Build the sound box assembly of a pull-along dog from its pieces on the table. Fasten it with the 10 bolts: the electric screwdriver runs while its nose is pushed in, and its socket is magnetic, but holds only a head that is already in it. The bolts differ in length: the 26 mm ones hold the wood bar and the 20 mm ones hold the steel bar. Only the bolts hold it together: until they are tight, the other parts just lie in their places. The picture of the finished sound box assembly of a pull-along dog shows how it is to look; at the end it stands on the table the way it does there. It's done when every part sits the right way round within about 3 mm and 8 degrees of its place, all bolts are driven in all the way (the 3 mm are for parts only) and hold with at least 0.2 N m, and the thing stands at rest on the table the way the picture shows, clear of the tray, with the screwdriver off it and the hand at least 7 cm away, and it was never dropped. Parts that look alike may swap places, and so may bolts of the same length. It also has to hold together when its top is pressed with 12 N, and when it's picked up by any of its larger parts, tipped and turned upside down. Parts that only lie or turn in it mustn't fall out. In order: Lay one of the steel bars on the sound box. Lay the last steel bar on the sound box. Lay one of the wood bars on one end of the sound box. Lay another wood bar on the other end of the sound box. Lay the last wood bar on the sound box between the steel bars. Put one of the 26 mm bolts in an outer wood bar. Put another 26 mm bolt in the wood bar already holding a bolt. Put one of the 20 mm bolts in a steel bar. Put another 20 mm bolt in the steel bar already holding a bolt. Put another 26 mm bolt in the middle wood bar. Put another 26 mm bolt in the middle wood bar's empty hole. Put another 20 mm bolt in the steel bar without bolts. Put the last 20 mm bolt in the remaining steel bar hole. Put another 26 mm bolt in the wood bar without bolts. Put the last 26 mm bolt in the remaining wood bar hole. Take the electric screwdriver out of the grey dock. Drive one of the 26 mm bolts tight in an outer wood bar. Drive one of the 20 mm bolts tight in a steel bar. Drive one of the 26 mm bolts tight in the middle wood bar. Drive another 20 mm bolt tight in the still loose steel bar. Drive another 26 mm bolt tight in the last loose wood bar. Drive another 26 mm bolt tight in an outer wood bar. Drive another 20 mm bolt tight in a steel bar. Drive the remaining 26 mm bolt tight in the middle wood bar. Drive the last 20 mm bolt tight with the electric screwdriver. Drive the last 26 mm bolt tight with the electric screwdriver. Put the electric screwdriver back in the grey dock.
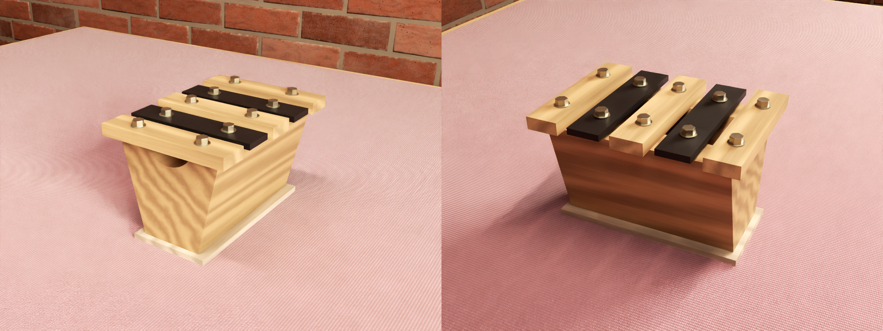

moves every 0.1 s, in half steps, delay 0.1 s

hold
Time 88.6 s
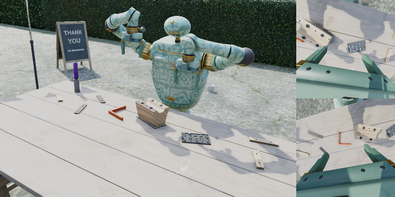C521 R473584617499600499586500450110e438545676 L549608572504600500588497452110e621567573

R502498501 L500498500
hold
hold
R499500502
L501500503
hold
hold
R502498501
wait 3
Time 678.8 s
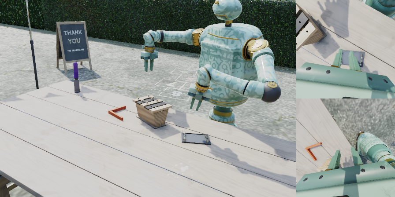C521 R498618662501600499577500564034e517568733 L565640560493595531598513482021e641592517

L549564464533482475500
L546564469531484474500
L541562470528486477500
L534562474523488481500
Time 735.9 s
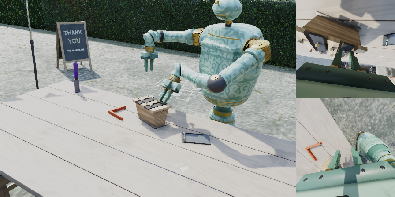C521 R498618662501600499577500564034e517568733 L520639588458578453573498432022e586597552

L519478479515496497500
L527480465524494495500
L533488448535490492500
L536496435543488490500
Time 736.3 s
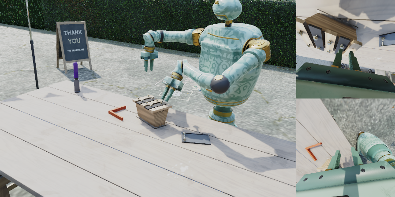C521 R498618662501600499577500564034e517568733 L524635584461583460575504434020e589596546

L540500428547486488500
L542500428548486486500
L541500429549484484500
L541500429549484484500
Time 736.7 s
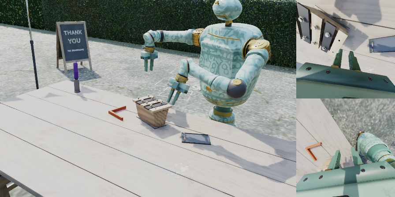C521 R498618662501600499577500564034e517568733 L533635568472596490583519447020e609595527

L540508428548484482500
L539518430547484479500
L536532438547484479500
L532546449548484477500
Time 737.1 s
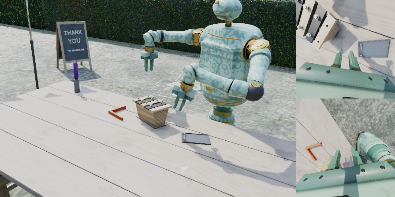C521 R498618662501600499577500564034e517568733 L541638553485596522591522465020e623594521

L530562457547484474500
L527572462544484472500
L524574463538486474500
L519570464533490480500
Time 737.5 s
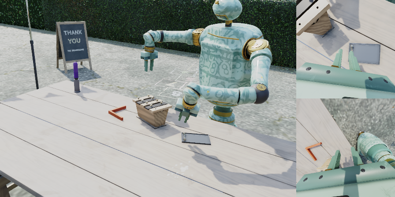C521 R498618662501600499577500564034e517568733 L547652544497585552597514482020e623599523

L514560471525492485500
L511548481516494489500
L508532491507496492500
L504520498502498497500
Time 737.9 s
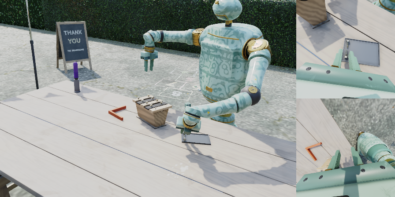C521 R498618662501600499577500564034e517568733 L550664539503575566599506489020e617602528

L502510501
hold
hold
hold
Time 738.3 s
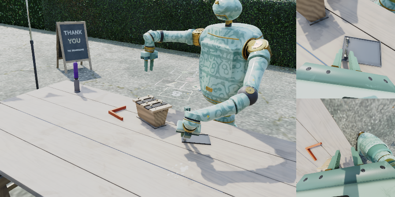C521 R498618662501600499577500564034e517568733 L550666539503575566599505490020e616602528

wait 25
L502502501
L502506501500502500500
L500510500
L500510500500502500500
